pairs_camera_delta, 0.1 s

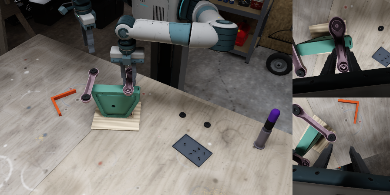R -254 -228 1191, -1 72 70, -47 -62 63, 55. L -72 -66 1137, 0 71 70, 100 3 -3, 28. Base. Camera 976, 0 -72 -70

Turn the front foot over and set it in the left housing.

R: position x=+0 y=+0 z=+0 rotation rx=+0.0 ry=+0.0 rz=-0.1 | L: position x=+3 y=+1 z=+1 grip=-28
